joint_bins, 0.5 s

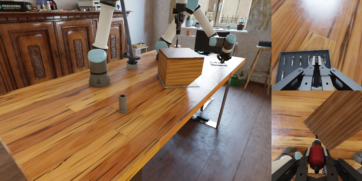R joints 49 15 70 85 90 45, 355 118 367, -1 0 -100, 6 -100 0, 30. L joints -24 30 110 141 123 89, 580 648 30, -21 51 -84, 92 39 1, 6. Camera 989 -1130 489, -58 69 -43, 76 64 1

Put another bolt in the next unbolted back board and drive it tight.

128 128 129 129 128 130 60 128 128 128 128 128 128 1
